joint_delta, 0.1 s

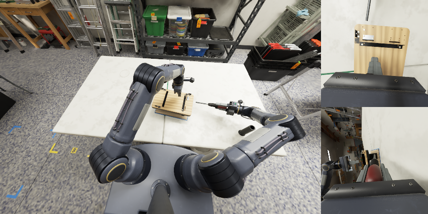R joints 54 69 13 55 37 83 -44, 525 -390 95, 34 89 -29, -10 -27 -96, 34. L joints -35 69 -20 60 15 58 98, 560 -92 153, -4 -20 -98, -98 18 0, 0. Torso joints 560. Base. Camera 42 4 798, 52 5 -85, 10 -100 0

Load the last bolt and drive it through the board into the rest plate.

R500500500500501501500466 B500500500
